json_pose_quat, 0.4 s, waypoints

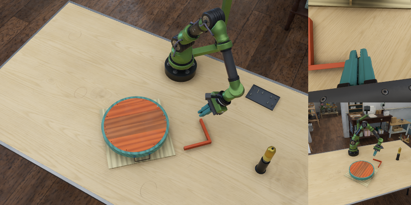R 344 -14 91, -15 -56 -81, -98 -5 22, 6. Camera 1132 -463 1468, -54 15 -83, 28 96 -1
{"arm": {"position": [0.344, -0.014, 0.091], "rotation": [0.273, 0.711, -0.634, 0.136], "gripper": 0.006}}

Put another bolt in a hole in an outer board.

{"arm": {"position": [0.303, -0.132, 0.116], "rotation": [0.367, 0.608, -0.664, 0.234], "gripper": 0.000}}
